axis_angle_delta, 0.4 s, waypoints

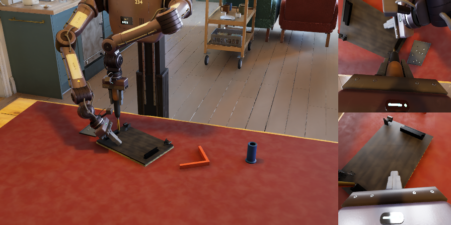R 483 41 31, -17 63 -76, 96 26 0, 0. L 380 -3 185, 0 0 -100, 0 -100 0, 34. Base. Camera 1922 746 1007, -85 -27 -46, -30 95 -1

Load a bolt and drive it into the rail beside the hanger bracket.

right position: 0.0 0.0 -0.6; rotation: -0.89 -0.34 -0.30 0.5
left position: 0.1 0.0 -0.5; rotation: -0.92 -0.04 0.39 0.1; gripper: 0.0
base: 0.0 0.0 0.0
